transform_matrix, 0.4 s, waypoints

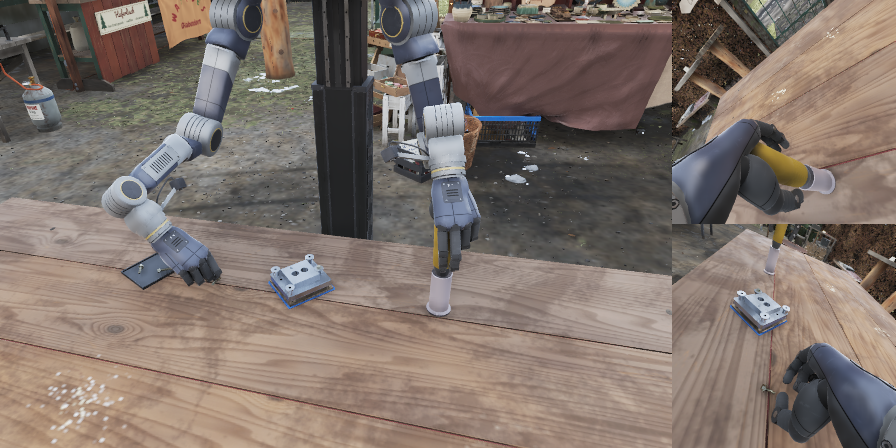R 522 -145 28, -24 9 -97, 34 94 1, 5, tips 17 33 106, 18 61 108, 6 44 74, -10 41 66, -21 38 59. L 490 346 144, -3 5 -100, -96 -27 1, 58, tips 15 -10 124, 24 -83 125, 7 -83 125, -10 -40 66, -21 -39 60. Base. Camera 1216 359 662, -81 -24 -54, -26 96 -4
right matrix: -0.908 0.343 -0.239 0.522 0.330 0.939 0.093 -0.145 0.256 0.005 -0.967 0.028; gripper: 0.005; thumb: 0.017 0.033 0.106; index: 0.018 0.061 0.108; middle: 0.006 0.044 0.074; ring: -0.010 0.041 0.066; little: -0.021 0.038 0.059
left matrix: 0.265 -0.964 -0.029 0.490 -0.962 -0.267 0.051 0.346 -0.057 0.014 -0.998 0.144; gripper: 0.058; thumb: 0.015 -0.010 0.124; index: 0.024 -0.083 0.125; middle: 0.007 -0.083 0.125; ring: -0.010 -0.040 0.066; little: -0.021 -0.039 0.060
base: 0.000 0.000 0.000

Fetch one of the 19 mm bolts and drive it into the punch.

right matrix: -0.908 0.343 -0.240 0.522 0.330 0.939 0.092 -0.145 0.257 0.005 -0.966 0.028; gripper: 0.004; middle: 0.006 0.043 0.074; little: -0.021 0.039 0.059
left matrix: 0.265 -0.963 -0.039 0.488 -0.962 -0.267 0.050 0.347 -0.059 0.024 -0.998 0.141; gripper: 0.024; thumb: 0.017 -0.035 0.121; index: 0.023 -0.072 0.125; middle: 0.006 -0.072 0.123; ring: -0.010 -0.040 0.061; little: -0.021 -0.040 0.055
